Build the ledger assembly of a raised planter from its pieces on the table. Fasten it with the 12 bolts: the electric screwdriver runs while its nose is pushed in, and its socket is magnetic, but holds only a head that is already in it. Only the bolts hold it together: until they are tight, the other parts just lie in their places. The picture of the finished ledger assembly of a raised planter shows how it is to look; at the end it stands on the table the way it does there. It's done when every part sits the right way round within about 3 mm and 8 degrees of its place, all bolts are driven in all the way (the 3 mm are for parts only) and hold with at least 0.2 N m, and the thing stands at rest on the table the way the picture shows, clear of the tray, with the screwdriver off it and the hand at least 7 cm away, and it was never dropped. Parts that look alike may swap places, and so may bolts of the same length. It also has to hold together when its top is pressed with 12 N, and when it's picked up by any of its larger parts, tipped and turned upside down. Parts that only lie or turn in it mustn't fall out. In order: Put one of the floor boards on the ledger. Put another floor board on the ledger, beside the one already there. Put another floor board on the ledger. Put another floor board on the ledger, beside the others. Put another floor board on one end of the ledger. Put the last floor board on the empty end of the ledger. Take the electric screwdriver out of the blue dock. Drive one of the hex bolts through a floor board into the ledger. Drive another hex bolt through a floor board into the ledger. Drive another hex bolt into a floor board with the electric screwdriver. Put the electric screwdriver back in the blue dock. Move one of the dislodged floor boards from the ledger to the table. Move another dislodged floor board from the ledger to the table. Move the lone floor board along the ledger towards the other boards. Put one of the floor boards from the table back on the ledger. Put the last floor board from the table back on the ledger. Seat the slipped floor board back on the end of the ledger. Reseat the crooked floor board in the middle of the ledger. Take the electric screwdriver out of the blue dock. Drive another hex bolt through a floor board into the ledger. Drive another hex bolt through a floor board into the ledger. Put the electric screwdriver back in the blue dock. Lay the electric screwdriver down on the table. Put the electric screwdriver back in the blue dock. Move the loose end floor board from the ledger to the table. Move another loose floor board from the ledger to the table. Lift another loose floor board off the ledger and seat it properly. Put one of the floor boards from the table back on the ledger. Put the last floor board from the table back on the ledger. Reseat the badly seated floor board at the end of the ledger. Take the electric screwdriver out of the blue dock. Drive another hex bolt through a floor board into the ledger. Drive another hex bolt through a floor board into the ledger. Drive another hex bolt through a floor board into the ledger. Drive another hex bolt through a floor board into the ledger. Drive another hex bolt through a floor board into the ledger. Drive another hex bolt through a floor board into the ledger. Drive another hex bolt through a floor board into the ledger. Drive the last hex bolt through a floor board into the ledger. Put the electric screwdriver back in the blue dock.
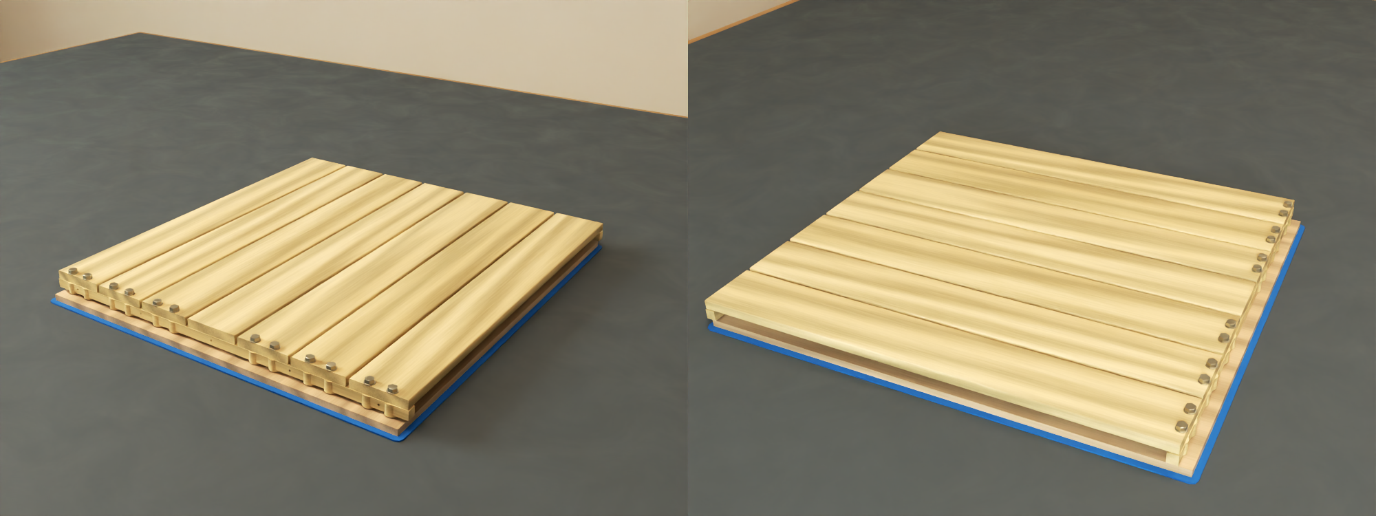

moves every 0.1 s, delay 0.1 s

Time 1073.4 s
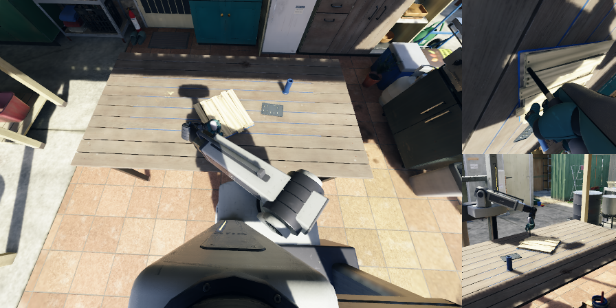C569 R489692360596527507477565572000t536564602i519532574m505529574r492526569l481528564e466649324

hold
Rt498502500
hold
hold
hold
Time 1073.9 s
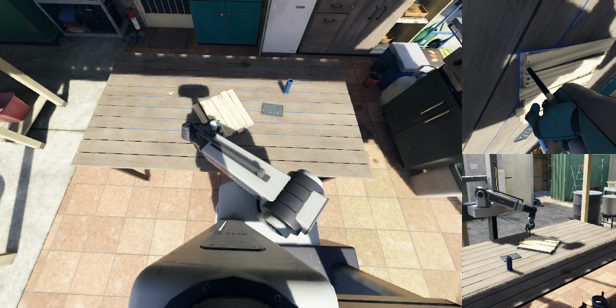C569 R489692360596527507477565572000t536564603i519531573m505529574r492526569l481528564e466649324

hold
Ri501499496
hold
Rt498502499
hold
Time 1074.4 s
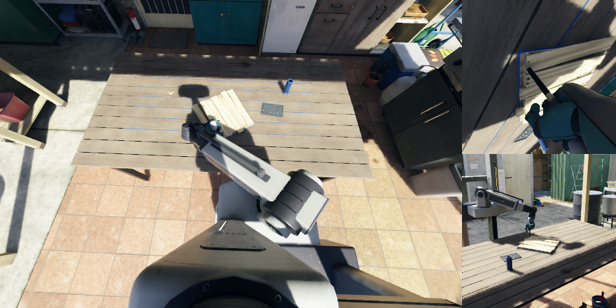C569 R489692360596527507477565573000t536564603i519531574m505529574r492526569l481528564e466649324

hold
hold
hold
hold
hold
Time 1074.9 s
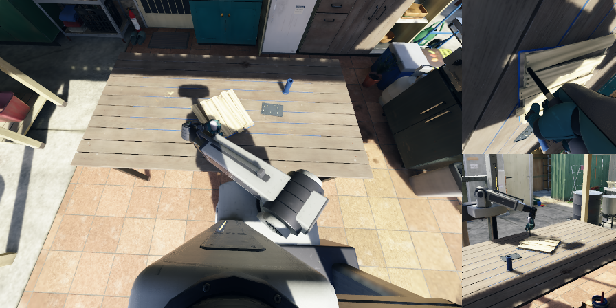C569 R489692360596527507477565572000t536564603i519531574m505529574r492526569l481528564e466649324

hold
hold
hold
hold
hold
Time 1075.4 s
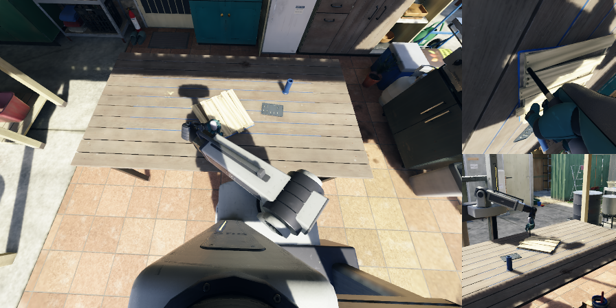C569 R489692360596527507477565572000t536564603i519531574m505529574r492526569l481528564e466649324

Rt498501499
Ri501499495
hold
hold
Rt498502499
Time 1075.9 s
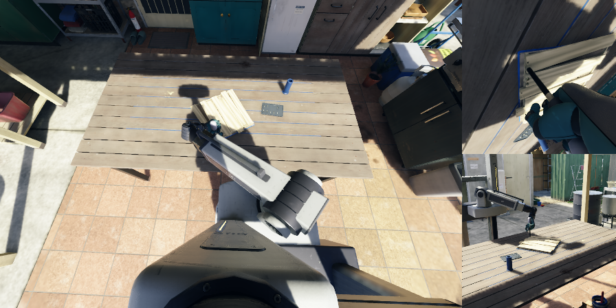C569 R493695357596527507477565572000t536564602i519531573m505529574r492526569l481528564e470652321

hold
hold
Rt498501500
hold
hold
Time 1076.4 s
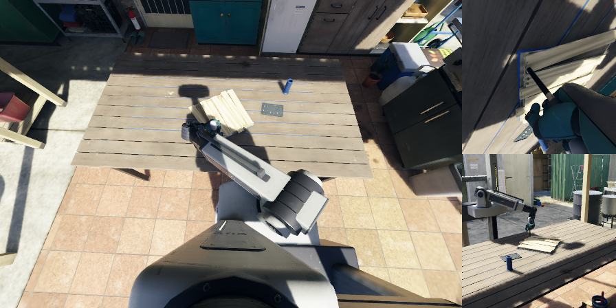C569 R489692360596527506477565572000t536564602i519531573m505529574r492526569l481528564e466649324

hold
Ri501499496
hold
hold
hold
